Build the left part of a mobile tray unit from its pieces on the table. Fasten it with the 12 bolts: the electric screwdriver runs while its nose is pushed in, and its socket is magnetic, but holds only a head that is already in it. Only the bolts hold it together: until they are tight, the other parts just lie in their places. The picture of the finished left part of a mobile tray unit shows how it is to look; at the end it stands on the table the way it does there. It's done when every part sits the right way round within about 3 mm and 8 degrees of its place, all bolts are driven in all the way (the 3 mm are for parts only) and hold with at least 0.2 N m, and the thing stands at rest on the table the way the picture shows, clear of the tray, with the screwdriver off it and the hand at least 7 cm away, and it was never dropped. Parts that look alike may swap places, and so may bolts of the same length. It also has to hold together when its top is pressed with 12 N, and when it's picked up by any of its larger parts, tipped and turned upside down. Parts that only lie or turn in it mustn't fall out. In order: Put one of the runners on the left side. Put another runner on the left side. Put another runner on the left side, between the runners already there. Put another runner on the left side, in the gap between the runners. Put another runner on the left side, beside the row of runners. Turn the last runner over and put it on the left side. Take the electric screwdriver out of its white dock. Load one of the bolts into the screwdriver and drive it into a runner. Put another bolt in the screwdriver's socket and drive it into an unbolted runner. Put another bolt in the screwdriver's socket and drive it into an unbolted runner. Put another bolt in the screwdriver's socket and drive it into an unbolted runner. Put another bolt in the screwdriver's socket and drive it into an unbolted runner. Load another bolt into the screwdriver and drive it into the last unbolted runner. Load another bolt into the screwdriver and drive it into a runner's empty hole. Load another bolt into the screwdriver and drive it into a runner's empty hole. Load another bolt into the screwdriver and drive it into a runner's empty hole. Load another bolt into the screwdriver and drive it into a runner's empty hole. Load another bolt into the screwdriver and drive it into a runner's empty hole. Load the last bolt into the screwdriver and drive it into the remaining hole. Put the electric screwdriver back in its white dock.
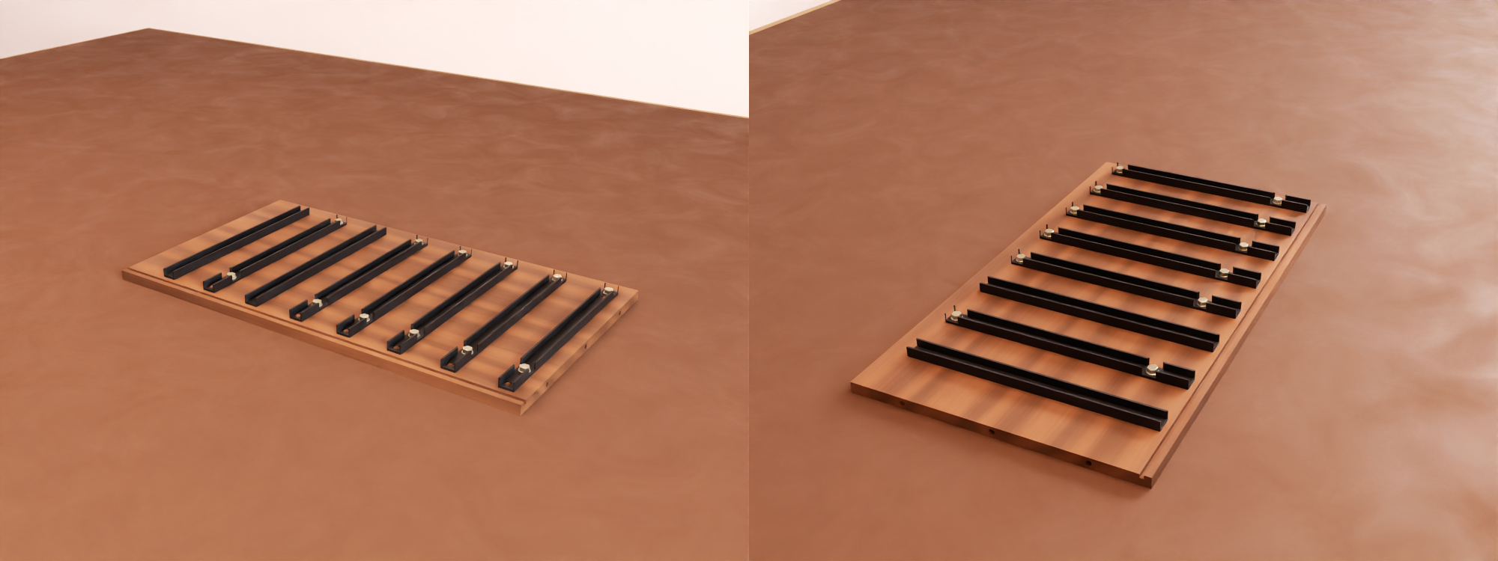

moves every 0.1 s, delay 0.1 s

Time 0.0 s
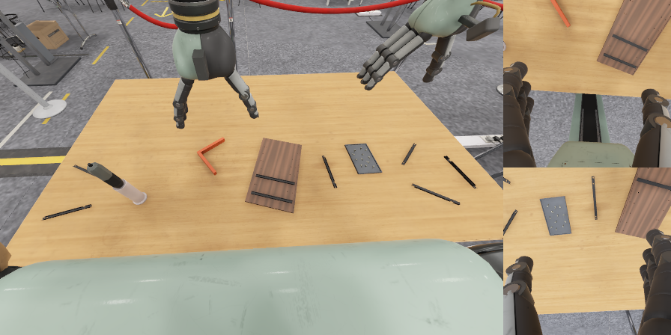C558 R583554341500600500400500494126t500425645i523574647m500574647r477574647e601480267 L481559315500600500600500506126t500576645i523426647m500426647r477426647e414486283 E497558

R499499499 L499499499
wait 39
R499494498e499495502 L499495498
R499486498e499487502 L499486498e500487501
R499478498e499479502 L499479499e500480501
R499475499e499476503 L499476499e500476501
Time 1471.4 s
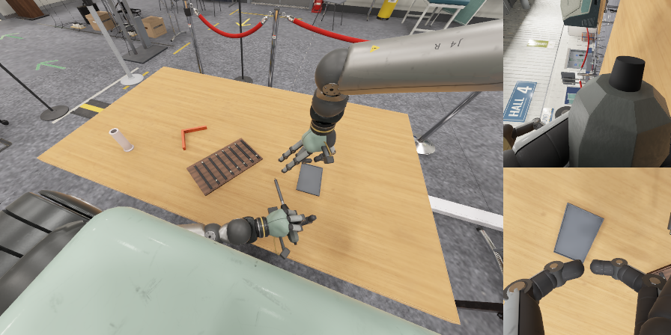C555 R553613329512599499401512488006t500488629i523602629m500511630r477602629e587511282 L546630289598499519501600498000t500504640i523533549m500518574r477533549e400622267 E520555

R546497476501504504500 L490468538480496494500i493455472m507471447r507452471
R545502474500504504500e542501468 L488461552474494493500i493455472m507471447r507452471e493488522
R542507473500504503500 L485459563471493492500i493455472m507471447r507452471
R538513472500504503500 L480459571470493491500i493455472m507471447r507452471
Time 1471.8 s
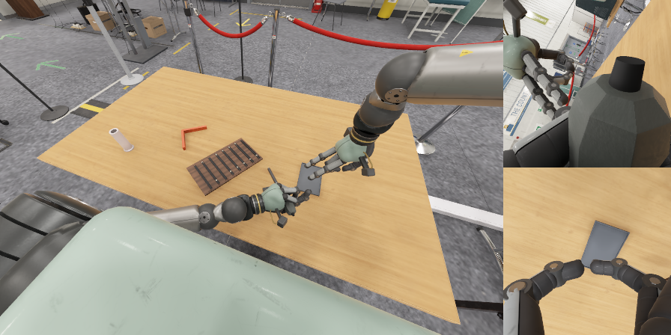C555 R572613319506600500400506493006t500488629i523602629m500511630r477602629e608510268 L541616309596497527512593466000t500504640i523533549m500518574r477533549e397619273 E520555

R533518472500503503500 L476464572469493491500i493455472m507471447r507452471
R528521474500503503500 L474471576469493490500i493455472m507471447r507452471
R521521479501503502500e525524479 L473479577469493490500i493455472m507471447r507452471
R515518484 L470486583468492490500i493455472m507471447r507452471e497481526
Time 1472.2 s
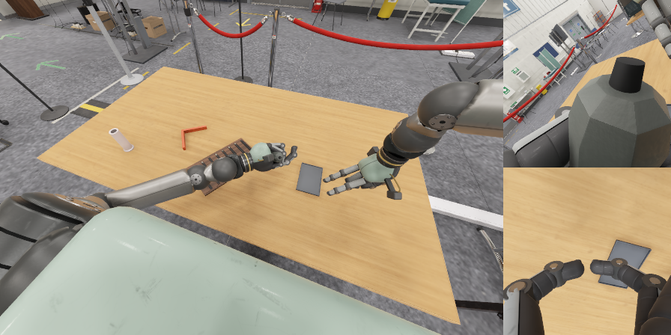C555 R586621308501600500400501499006t500488629i523602629m500511630r477602629e622516255 L531602341593497537530566431000t500504640i523533549m500518574r477533549e393611285 E520555

R509512489500501501500 L469492584469493491500i493455472m507471447r507452471
R503505494 L465499587469493491500i493455472m507471447r507452471
L462506588469493491500i493455472m507471447r507452471
R500499499 L463513586469493491500i493455472m507472447r507452471
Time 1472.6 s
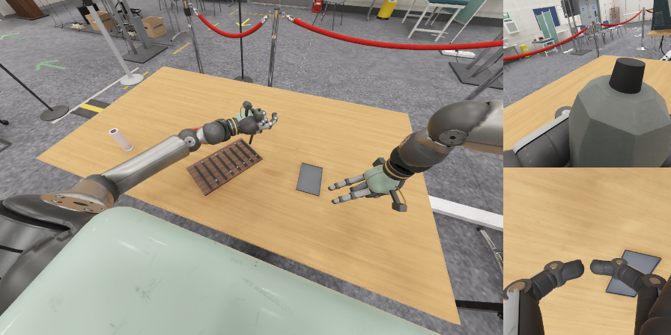C555 R589626304500600500400500500006t500488629i523602629m500511630r477602629e628521250 L516600379588503547545522413000t500504640i523533549m500518574r477533549e393604295 E520555

L465520580470493492500i493455472m507472447r507452471
L471526569473494493500i493455472m507472447r507452471
L477527556478495494500i493455472m507473445r507452471e527491528
L484524537485496497500i493455472m507473445r507452471
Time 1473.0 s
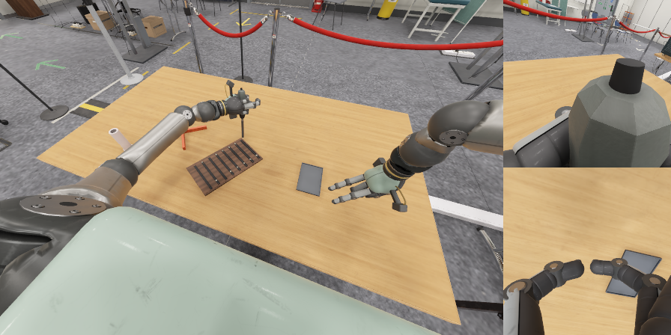C555 R590626304500600500400500500006t500488629i523602629m500511630r477602629e628521250 L502611412585512551552479417000t500504640i523533549m500518574r477533549e403601306 E520555

L489518520492497499500i493455472m507471447r507452471
L494513507496498500500i493455472m507472447r507452471
L498508501i493455472m507473445r507452471
L500504498i493455472m507471447r507452471
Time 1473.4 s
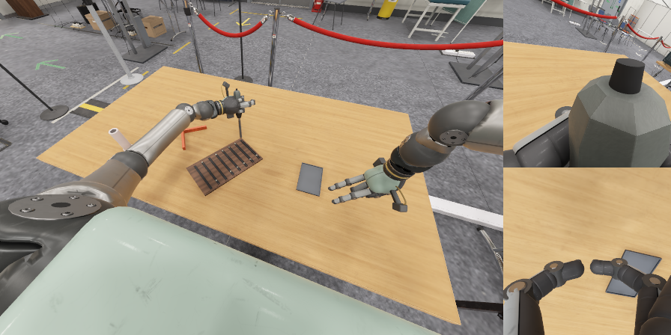C555 R589626304500600500400500500006t500488629i523602629m500511630r477602629e628521249 L498618421584515552554468422000t500504640i523533549m500518574r477533549e409600312 E520555

Li493455472m507472447r507452471
Li493455472m507473445r507452471
L500498499499500501500i493455472m507471447r507452471
Li493455472m507472447r507452471
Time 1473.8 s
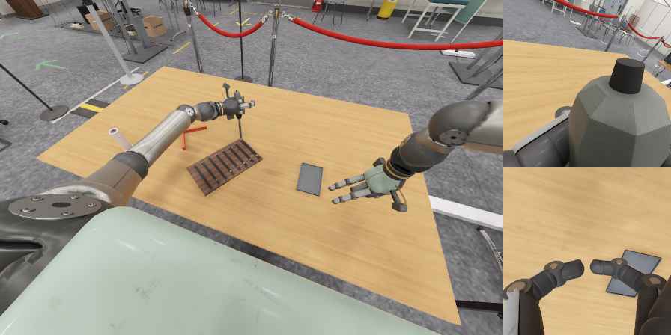C555 R590626304500600500400500500006t500488629i523602629m500511630r477602629e628521249 L498619421584515552554468422000t500504640i523533549m500518574r477533549e410600311 E520555

Li493455472m507473445r507452471
Li493455472m507471447r507452471
Li493455472m507472447r507452471
Li493455472m507473445r507452471
Li493455472m507471447r507452471
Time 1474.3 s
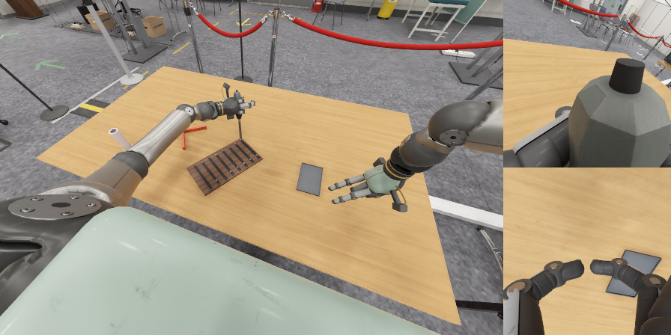C555 R590626304500600500400500500006t500488629i523602629m500511630r477602629e628521250 L498619421584516552554468422000t500504640i523533549m500518574r477533549e410600312 E520555

Li493455472m507472447r507452471
Li493455472m507473445r507452471
Li493455472m507471447r507452471
Li493455472m507472447r507452471
Li493455472m507473445r507452471
Li493455472m507471447r507452471
Li493455472m507472447r507452471
Li493455472m507473445r507452471
Li493455472m507471447r507452471
Li493455472m507472447r507452471
Li493455472m507473445r507452471
Li493455472m507471447r507452471
Li493455472m507472447r507452471
Li493455472m507473445r507452471
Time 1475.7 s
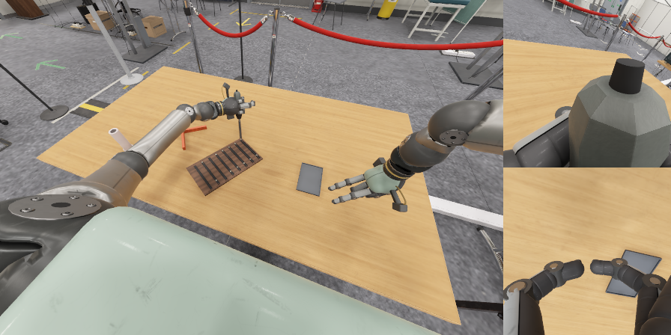C555 R590626304500600500400500500006t500488629i523602629m500511630r477602629e628521250 L498619421584516552554468422000t500504640i523533549m500518574r477533549e410600312 E520555

Li493455472m507471447r507452471
Li493455472m507472447r507452471
Li493455472m507473445r507452471
Li493455472m507471447r507452471
Li493455472m507472447r507452471
Li493455472m507473445r507452471
Li493455472m507471447r507452471
Li493455472m507472447r507452471
Li493455472m507473445r507452471
Li493455472m507471447r507452471
Li493455472m507472447r507452471
Li493455472m507473445r507452471
Li493455472m507471447r507452471
Li493455472m507472447r507452471
Li493455472m507473445r507452471
Li493455472m507471447r507452471
Li493455472m507472447r507452471
Li493455472m507473445r507452471
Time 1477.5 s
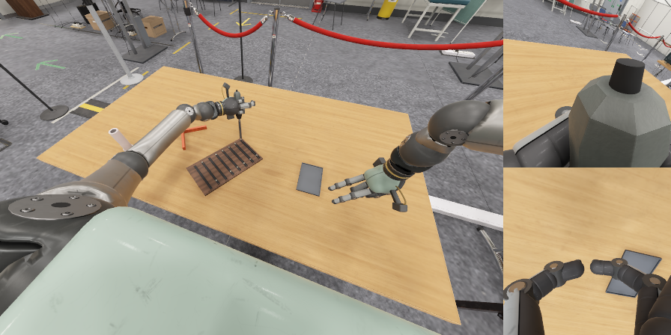C555 R590626304500600500400500500006t500488629i523602629m500511630r477602629e628521250 L498619421584516552554468422000t500504640i523533549m500518574r477533549e410600312 E520555

Li493455472m507471447r507452471
Li493455472m507472447r507452471
Li493455472m507473445r507452471
Li493455472m507471447r507452471
Li493455472m507472447r507452471
Li493455472m507473445r507452471
Li493455472m507471447r507452471
Li493455472m507472447r507452471
Li493455472m507473445r507452471
Li493455472m507471447r507452471
Li493455472m507472447r507452471
Li493455472m507473445r507452471
Li493455472m507471447r507452471
Li493455472m507472447r507452471
Li493455472m507473445r507452471
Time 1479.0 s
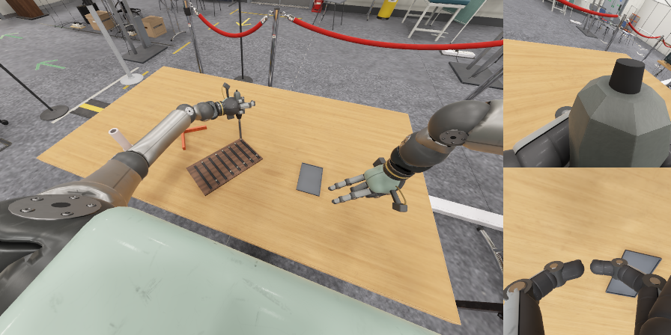C555 R590626304500600500400500500006t500488629i523602629m500511630r477602629e628521250 L498619421584516552554468422000t500504640i523533549m500518574r477533549e410600312 E520555

Li493455472m507471447r507452471
Li493455472m507472447r507452471
Li493455472m507473445r507452471
Li493455472m507471447r507452471
Li493455472m507472447r507452471
Li493455472m507473445r507452471
Li493455472m507471447r507452471
Li493455472m507472447r507452471
Li493455472m507473445r507452471
Li493455472m507471447r507452471
Li493455472m507472447r507452471
Li493455472m507473445r507452471
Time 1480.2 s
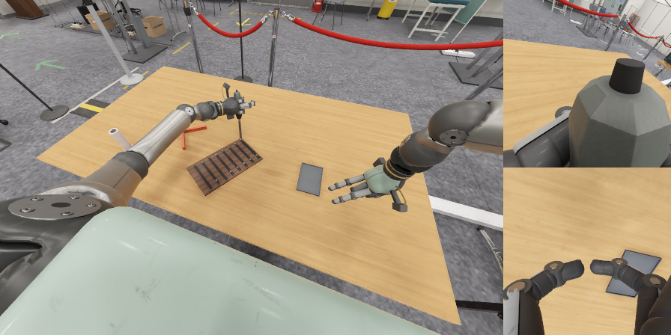C555 R590626304500600500400500500006t500488629i523602629m500511630r477602629e628521250 L498619421584516552554468422000t500504640i523533549m500518574r477533549e410600312 E520555

Li493455472m507471447r507452471
Li493455472m507472447r507452471
L500499499i493455472m507473445r507452471
L500500499i493455472m507471447r507452471
L500501498i493455472m507472447r507452471
L500502498500501501500i493455472m507473445r507452471
L501503499i493455472m507471447r507452471
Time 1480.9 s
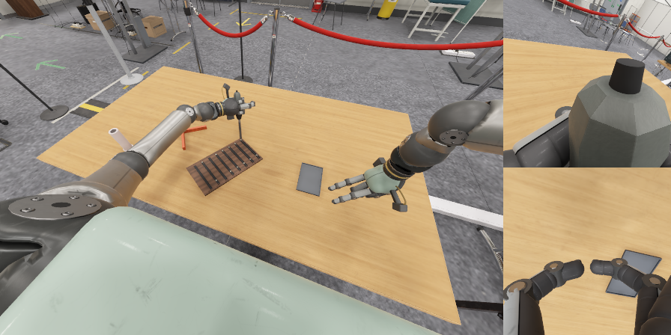C555 R590626304500600500400500500006t500488629i523602629m500511630r477602629e628521250 L498620421584516552554468422000t500504640i523533549m500518574r477533549e410600312 E520555

L501503500i493455472m507472447r507452471
L501503499499500500500i493455472m507473445r507452471
L500498498i493455472m507471447r507452471
Li493455472m507472447r507452471
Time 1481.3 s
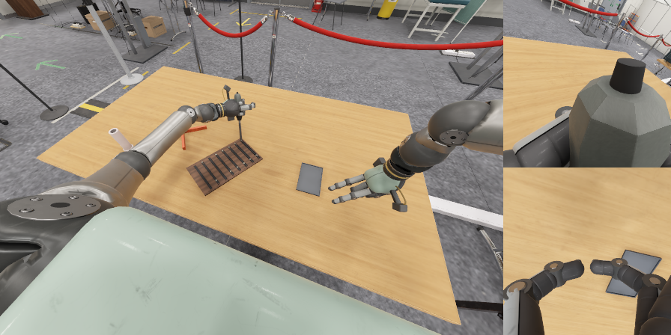C555 R590626304500600500400500500006t500488629i523602629m500511630r477602629e628521250 L498622421585516551553468422000t500504640i523533549m500518574r477533549e411600312 E520555

Li493455472m507473445r507453471
Li493455472m507471447r507452471
Li493455472m507472447r507452471
L500498499500500501500i493455472m507473445r507452471
Li493455472m507471447r507452471
Li493455472m507472447r507452471
Li493455472m507473445r507452471
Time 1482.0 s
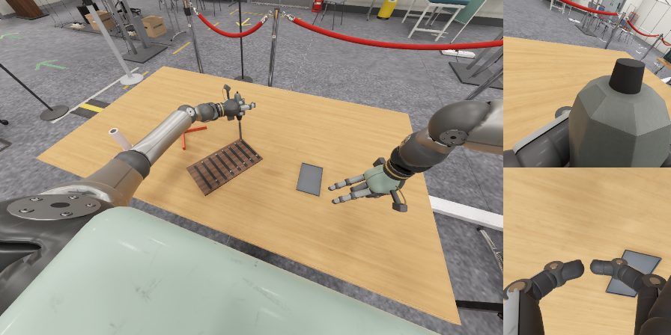C555 R590626304500600500400500500006t500488629i523602629m500511630r477602629e628521250 L498621421585516551553468422000t500504640i523533549m500518574r477533549e411600312 E520555

Li493455472m507471447r507452471
Li493455472m507472447r507452471
Li493455472m507473445r507452471
Li493455472m507471447r507452471
Li493455472m507472447r507452471
Li493455472m507473445r507452471
Li493455472m507471447r507452471
Li493455472m507472447r507452471
Li493455472m507473445r507452471
Li493455472m507471447r507452471
Li493455472m507472447r507452471
Li493455472m507473445r507452471
Li493455472m507471447r507452471
Li493455472m507472447r507452471
Li493455472m507473445r507452471
Li493455472m507471447r507452471
Li493455472m507472447r507452471
Li493455472m507473445r507452471
Li493455472m507471447r507452471
Li493455472m507472447r507452471
Li493455472m507473445r507452471
Li493455472m507471447r507452471
Li493455472m507472447r507452471
Li493455472m507473445r507452471
Li493455472m507471447r507452471
Li493455472m507472447r507452471
Li493455472m507473445r507452471
Li493455472m507471447r507452471
Li493455472m507472447r507452471
Li493455472m507473445r507452471
Li493455472m507471447r507452471
Li493455472m507472447r507452471
Li493455472m507473445r507452471
Li493455472m507471447r507452471
Li493455472m507472447r507452471
Li493455472m507473445r507452471
Li493455472m507471447r507452471
Li493455472m507472447r507452471
Li493455472m507473445r507452471
Li493455472m507471447r507452471
Li493455472m507472447r507452471
Li493455472m507473445r507452471
Li493455472m507471447r507452471
Li493455472m507472447r507452471
Li493455472m507473445r507452471
Li493455472m507471447r507452471
Li493455472m507472447r507452471
Li493455472m507473445r507452471
Li493455472m507471447r507452471
Li493455472m507472447r507452471
Li493455472m507473445r507452471
Li493455472m507471447r507452471
Li493455472m507472447r507452471
Li493455472m507473445r507452471
Li493455472m507471447r507452471
Li493455472m507472447r507452471
Li493455472m507473445r507452471
Li493455472m507471447r507452471
Li493455472m507472447r507452471
Li493455472m507473445r507452471
Li493455472m507471447r507452471
Li493455472m507472447r507452471
Li493455472m507473445r507452471
L500499499i493455472m507471447r507452471
Li493455472m507472447r507452471
L500500500i493455472m507473445r507452471
Li493455472m507471447r507452471
L499499500i493455472m507472447r507452471
L499498500i493455472m507473445r507452471
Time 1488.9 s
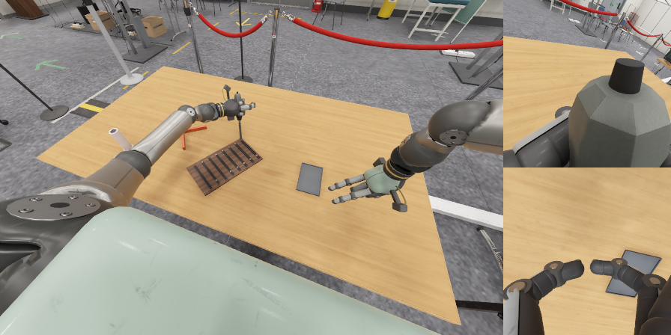C555 R590626304500600500400500500006t500488629i523602629m500511630r477602629e628521250 L498622422585516551553468422000t500504640i523533549m500518574r477533549e411600313 E520555

L499498500i493455472m507471447r507452471
L500497496503500501500i493455472m507472447r507452471
L501493487510500502500i493455472m507473445r507452471
L502490480515500502500i493455472m507471447r507452471
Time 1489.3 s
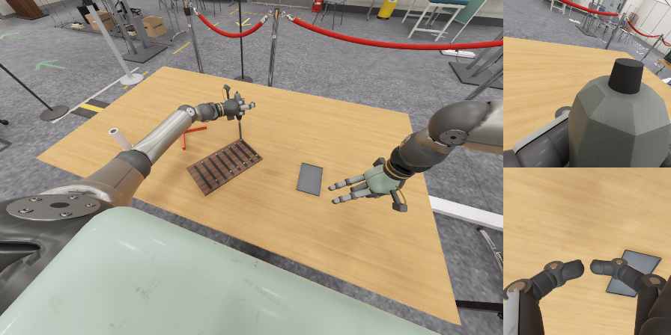C555 R589626304500600500400500500006t500488629i523602629m500511630r477602629e628521250 L498622422584515551554469421000t500504640i523533549m500518574r477533549e411600312 E520555

L502490477516500502500i493455472m507472447r507452471
L503491477516500503500i493455472m507473445r507452471
L504492476517500503500i493455472m507471447r507452471
L503494479513501502500i493455472m507472447r507452471
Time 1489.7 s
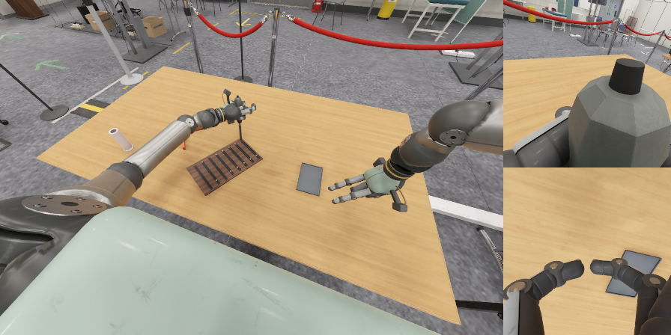C555 R590626304500600500400500500006t500488629i523602629m500511630r477602629e628521250 L499618413584506554555489417000t500504640i523533549m500518574r477533549e405605304 E520555

L502497488506501501500i493455472m507473445r507452471
Li493455472m507471447r507452471
Li493455472m507472447r507452471
L500499499i493455472m507473445r507452471
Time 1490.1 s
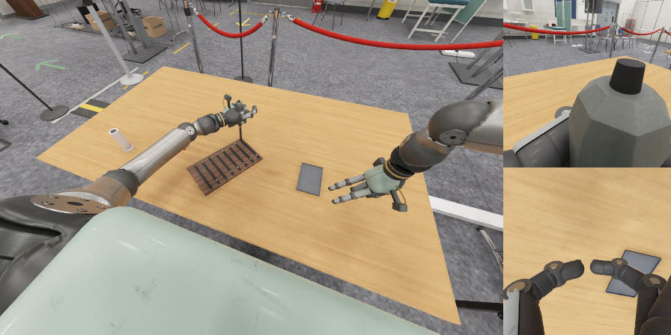C555 R590626304500600500400500500006t500488629i523602629m500511630r477602629e628521250 L500616408584501554554500416000t500504640i523533549m500518574r477533549e403606301 E520555

L500499499500500500500i493455472m507471447r507452471
Li493455472m507472447r507452471
Li493455472m507473445r507452471
Li493455472m507471447r507452471
Li493455472m507472447r507452471
L500500498i493455472m507473445r507452471
L500502498i493455472m507471447r507452471
L500504498i493455472m507472447r507452471
L500507499i493455472m507473445r507452471
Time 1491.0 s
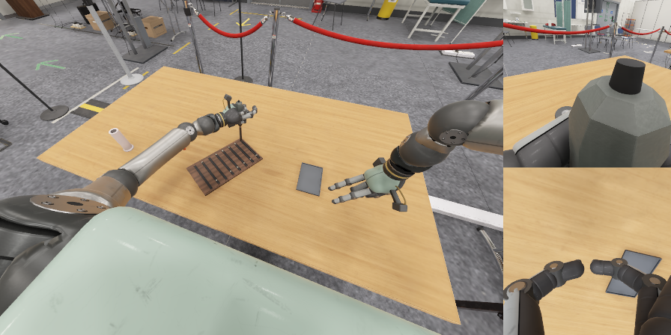C555 R590626304500600500400500500006t500488629i523602629m500511630r477602629e628521250 L500617408584501554554500416000t500504640i523533549m500518574r477533549e403606301 E520555

L500509499i493455472m507471447r507452471
L500510499i493455472m507472447r507452471
L499512499i493455472m507473445r507452471
L499513498i493455472m507471447r507452471
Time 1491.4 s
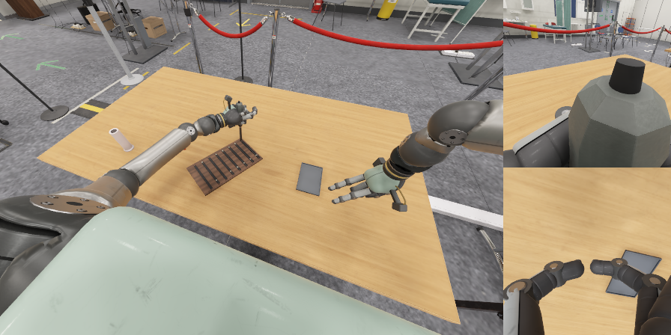C555 R590626305500600500400500500006t500488629i523602629m500511630r477602629e628522251 L500618409584502554554501416000t500504640i523533549m500518574r477533549e403607302 E520555

L499514498i493455472m507472447r507452471
Li493455472m507473445r507453471
Li493455472m507471447r507453471
Li493455472m507472447r507453471
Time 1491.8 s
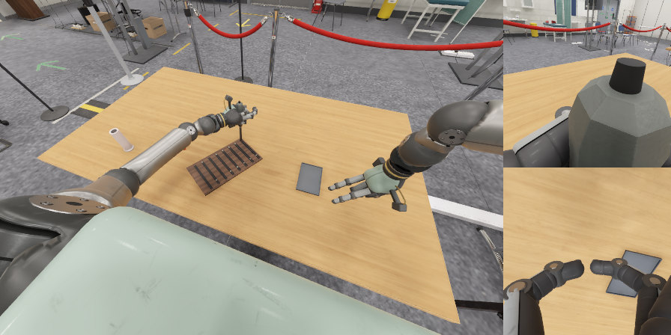C555 R590626305500600500400500500006t500488629i523602629m500511630r477602629e628522251 L500618409584503555555501416000t500504640i523533549m500518574r477533549e403606302 E520555

Li493455472m507473445r507453471
Li493455472m507471447r507453471
Li493455472m507472447r507453471
Li493455472m507473445r507453471
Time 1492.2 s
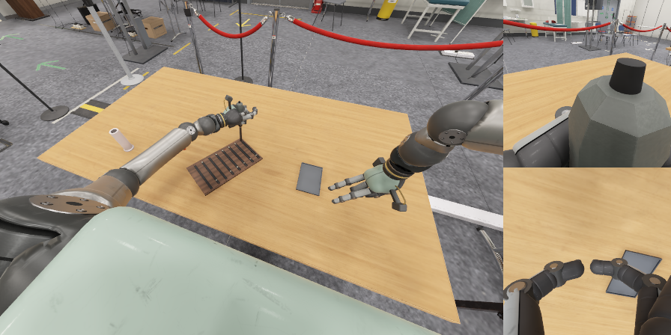C555 R590626305500600500400500500006t500488629i523602629m500511630r477602629e628522251 L500618409584503555555501416000t500504640i523533549m500518574r477533549e403606302 E520555

Li493455472m507471447r507453471
Li493455472m507472447r507453471
Li493455472m507473445r507453471
Li493455472m507471447r507453471
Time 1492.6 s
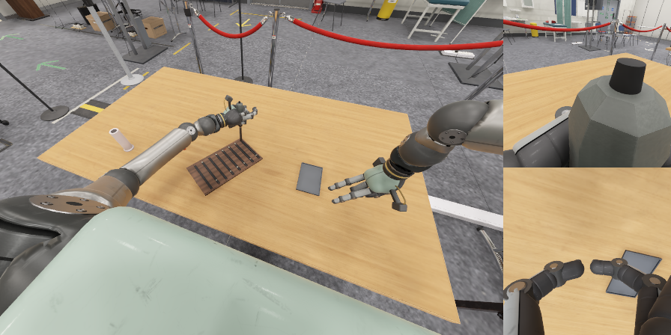C555 R590626305500600500400500500006t500488629i523602629m500511630r477602629e628522251 L500618409584503555555501416000t500504640i523533549m500518574r477533549e403607302 E520555

Li493455472m507472447r507453471
Li493455472m507473445r507453471
Li493455472m507471447r507453471
Li493455472m507472447r507453471
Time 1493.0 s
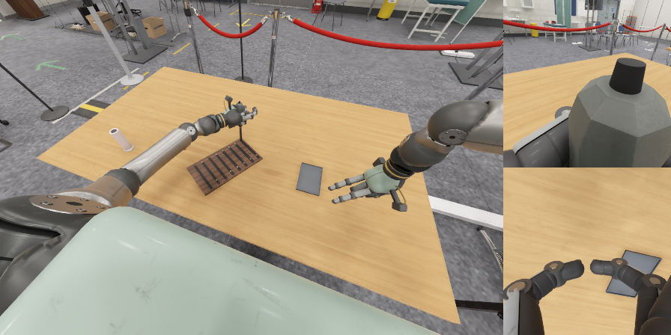C555 R590626305500600500400500500006t500488629i523602629m500511630r477602629e628522251 L500619409584503555555501416000t500504640i523533549m500518574r477533549e403607302 E520555

Li493455472m507473445r507453471
Li493455472m507471447r507453471
Li493455472m507472447r507453471
Li493455472m507473445r507453471
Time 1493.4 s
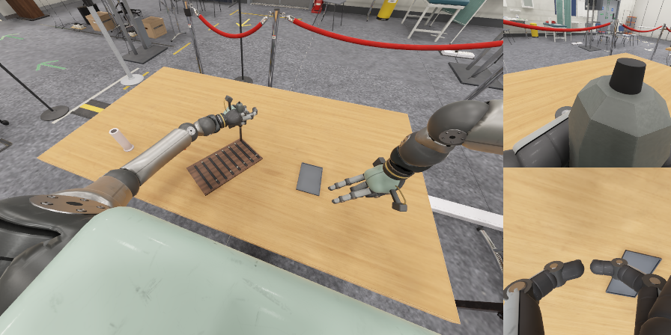C555 R590626305500600500400500500006t500488629i523602629m500511630r477602629e628521251 L500619409584503555555501416000t500504640i523533549m500518574r477533549e403607302 E520555

Li493455472m507471447r507453471
Li493455472m507472447r507453471
Li493455472m507473445r507453471
Li493455472m507471447r507453471
